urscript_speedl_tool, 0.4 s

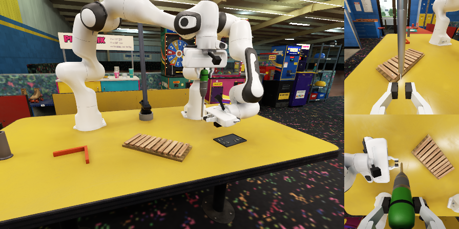R 144 63 779, 1 100 1, -95 1 -31, 36. L 173 270 786, -95 13 -28, -29 0 96, 12. Camera 401, 0 30 95, 100 -1 0

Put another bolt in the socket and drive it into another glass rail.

speedl(in_tool([0.006, 0.029, -0.026, 0.00, 0.00, 0.00]), a=5) # right
rq_move(255) # right
speedl(in_tool([-0.032, -0.012, -0.095, -0.61, -0.62, 0.18]), a=5) # left
rq_move(218) # left
